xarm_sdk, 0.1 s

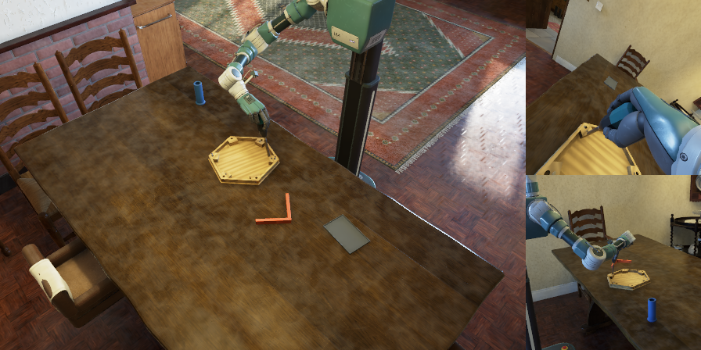R 498 -45 942, -6 31 -95, 5 95 31, 25, tips 15 25 124, 23 64 125, 6 67 125, -10 43 56, -22 42 51. Base. Camera 1360 918 2011, -46 -52 -72, -73 68 -2
arm.set_servo_cartesian([498.1, -45.4, 941.9, 162.0, -4.0, 178.0])
arm.set_gripper_position(221)
arm.move_thumb(14.9, 25.5, 123.9)
arm.move_index(23.4, 63.9, 125.0)
arm.move_middle(6.2, 67.0, 124.7)
arm.move_ring(-9.9, 43.4, 55.7)
arm.move_little(-21.9, 42.0, 50.6)
base.move(0.0, 0.0, 0.0)

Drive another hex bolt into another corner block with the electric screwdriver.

arm.set_servo_cartesian([506.9, -31.6, 950.0, 168.9, -6.4, 173.9])
arm.set_gripper_position(91)
arm.move_thumb(16.0, 55.4, 113.0)
arm.move_index(21.8, 52.7, 120.9)
arm.move_middle(5.7, 49.4, 116.8)
arm.move_ring(-9.9, 43.4, 55.6)
arm.move_little(-21.5, 42.0, 50.6)
